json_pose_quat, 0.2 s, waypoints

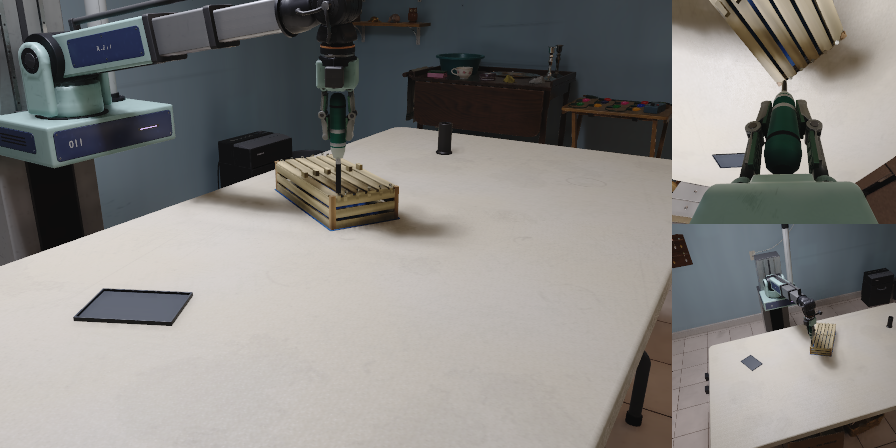R 739 101 199, -3 5 -100, 90 43 -1, 30. Base. Camera 1405 -873 449, -53 77 -35, 82 57 -1
{"arm": {"position": [0.739, 0.101, 0.199], "rotation": [0.026, -0.535, -0.845, -0.011], "gripper": 0.030}, "base": [0.000, 0.000, 0.000]}

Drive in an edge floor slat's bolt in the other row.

{"arm": {"position": [0.739, 0.100, 0.193], "rotation": [0.024, -0.534, -0.845, -0.010], "gripper": 0.000}}
